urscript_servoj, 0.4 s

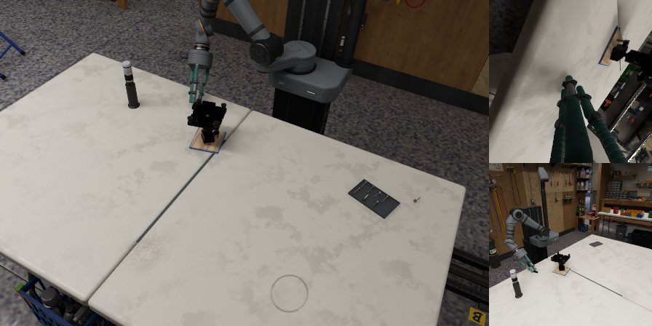R joints 35 64 39 125 35 60 33, 332 -331 24, 64 21 -74, 9 94 34, 25. Torso joints 640. Base. Camera 1530 473 1098, -64 -30 -71, -46 89 4
servoj([0.6085, 1.1103, 0.6820, 2.1830, 0.6119, 1.0396, 0.5757])
rq_move(205)
set_torso([0.640])
set_base([0.000, 0.000, 0.0000])

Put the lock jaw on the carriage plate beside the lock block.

servoj([0.5989, 1.1216, 0.6885, 2.1883, 0.6324, 1.0279, 0.5592])
rq_move(255)
